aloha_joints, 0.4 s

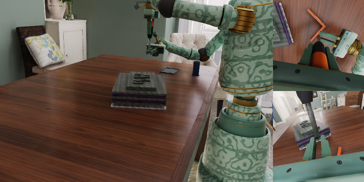R joints 45 10 -29 83 117 -71 -47, 558 47 149, 8 99 -11, 100 -9 0, 14. L joints 109 14 -79 75 142 -132 110, 557 58 266, 0 0 -100, 0 -100 0, 30. Torso joints 242. Base. Camera 107 1447 391, 33 -89 -31, -93 -36 4
[1.902, 0.248, -1.372, 1.315, 2.471, -2.300, 1.928, 0.27, 0.783, 0.178, -0.512, 1.442, 2.033, -1.244, -0.819, 0.12, 0.242, 0.000, 0.000, 0.000]

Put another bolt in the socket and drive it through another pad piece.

[1.905, 0.262, -1.373, 1.329, 2.477, -2.301, 1.930, 0.00, 0.804, 0.352, -0.560, 1.563, 2.026, -1.275, -0.543, 0.09, 0.242, 0.000, 0.000, 0.000]
